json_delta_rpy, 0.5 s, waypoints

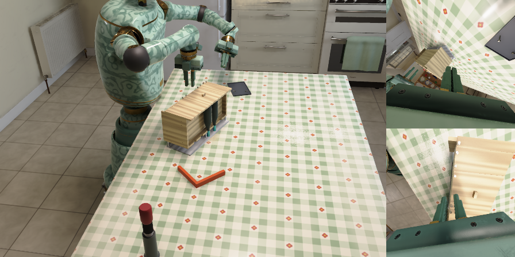R 360 -256 982, -1 0 -100, 100 -9 -1, 16. L 460 90 921, -4 -81 -58, 88 25 -41, 2. Base. Camera 699 -1741 1723, -18 82 -54, 98 19 -4

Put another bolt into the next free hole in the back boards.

{"right": {"position": {"x": 29.8, "y": 106.8, "z": 6.3}, "rotation": {"roll": 0.5, "pitch": -0.3, "yaw": 0.1}}, "left": {"position": {"x": -15.6, "y": -33.8, "z": 25.8}, "rotation": {"roll": -4.9, "pitch": -25.2, "yaw": -16.9}, "grip": 0.00}}
